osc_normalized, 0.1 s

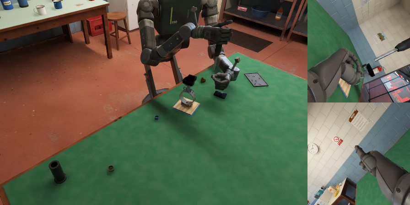R 596 38 417, 21 97 8, 97 -22 11, 0, tips 65 95 80, 22 49 77, 5 46 75, -12 45 74, -29 50 76. L 591 -23 150, -10 -97 22, -99 10 1, 0, tips 18 -40 106, 19 -53 108, 6 -44 68, -10 -41 61, -21 -40 55. Base. Camera 1455 -642 835, -73 24 -64, 32 95 0

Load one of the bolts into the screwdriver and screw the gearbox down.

[0.007, 0.008, -0.057, 0.006, 0.000, -0.016, 0.99, 0.000, 0.000, 0.000, 0.000, 0.000, 0.000, 0.000, 0.000, 0.000, 0.000, 0.000, 0.000, 0.000, 0.000, 0.000, 0.000, 0.000, 0.000, 0.000, 0.000, 0.000, 1.00, 0.000, 0.000, 0.000, 0.000, 0.000, 0.000, 0.000, 0.000, 0.000, 0.000, 0.000, 0.000, 0.000, 0.000, 0.000, 0.000, 0.000, 0.000]
